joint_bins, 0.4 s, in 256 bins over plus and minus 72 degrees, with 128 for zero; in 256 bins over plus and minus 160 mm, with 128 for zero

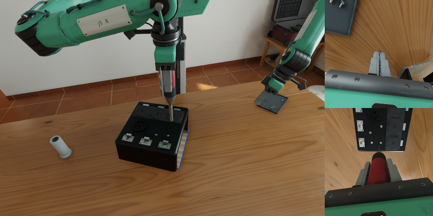R joints 69 35 -70 108 76 -102 -6, 542 -129 331, 0 0 -100, -97 26 0, 36. L joints 62 65 -109 106 -87 34 79, 424 289 73, 0 -47 -88, 76 -58 30, 2. Torso joints 782. Camera 964 -194 624, -74 7 -67, 16 98 -8

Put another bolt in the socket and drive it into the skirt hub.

135 112 120 120 130 131 138 1 119 121 141 123 153 126 63 1 129
